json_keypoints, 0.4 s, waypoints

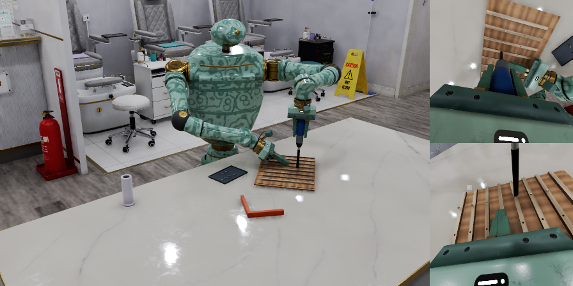R 492 215 31, 29 83 -48, 94 -33 1, 0. L 548 252 183, 0 0 -100, -34 -94 0, 34. Base. Camera 2152 -286 816, -92 10 -38, 11 99 0
{"right": {"points": [456.7, 115.5, 88.7, 482.3, 218.1, 31.2, 501.2, 211.6, 31.3]}, "left": {"points": [547.8, 252.1, 302.8, 538.6, 226.1, 182.9, 557.1, 277.2, 182.7]}, "base": [0.0, 0.0, 0.000]}

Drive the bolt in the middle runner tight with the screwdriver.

{"right": {"points": [457.2, 115.7, 81.2, 482.6, 216.9, 21.0, 501.5, 210.2, 21.0]}, "left": {"points": [549.0, 252.6, 302.7, 545.6, 242.7, 182.8, 552.4, 261.5, 182.7]}, "base": [0.0, 0.1, 0.000]}
